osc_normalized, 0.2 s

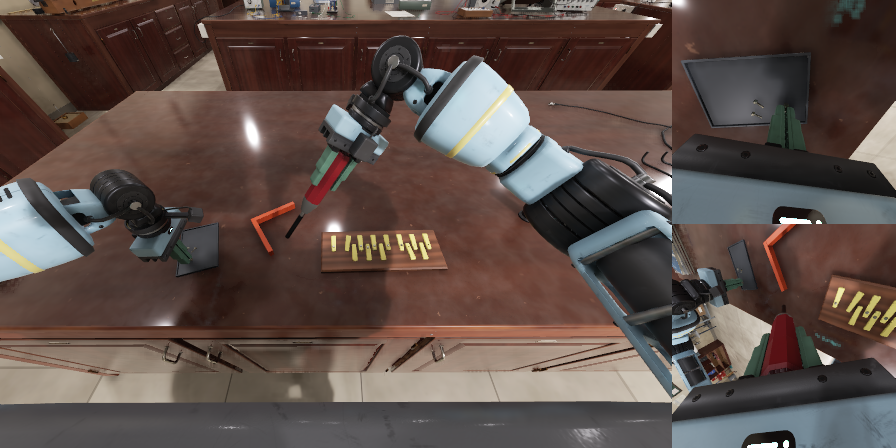R 552 19 221, -22 55 -81, 30 -75 -59, 33. L 501 368 25, 0 0 -100, -100 -3 0, 2. Base. Head 0 50. Camera 205 0 505, 64 0 -77, 0 -100 0

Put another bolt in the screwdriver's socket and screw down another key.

[0.000, 0.000, 0.000, 0.000, 0.000, 0.000, 1.00, 0.006, -0.120, 0.104, -0.095, -0.033, 0.053, 1.00, 0.000, 0.000, 0.000, 0.000, 0.000]
